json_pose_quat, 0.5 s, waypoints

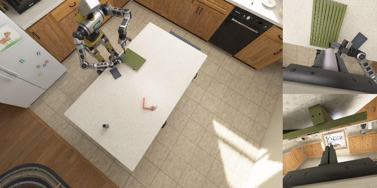R 447 -17 95, 23 97 -9, -97 23 0, 2. L 457 -10 271, -1 0 -100, -7 -100 0, 34. Base. Camera 1066 -690 1364, -13 27 -95, 85 53 4
{"right": {"position": [0.447, -0.017, 0.095], "rotation": [0.528, -0.457, 0.582, 0.418], "gripper": 0.002}, "left": {"position": [0.457, -0.010, 0.271], "rotation": [0.002, 0.999, -0.035, -0.005], "gripper": 0.034}, "base": [0.000, 0.000, 0.000]}

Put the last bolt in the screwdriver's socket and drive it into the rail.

{"right": {"position": [0.447, -0.018, 0.095], "gripper": 0.000}, "left": {"position": [0.452, -0.007, 0.254], "rotation": [-0.001, 0.999, -0.032, 0.001], "gripper": 0.024}, "base": [0.000, 0.000, -0.001]}
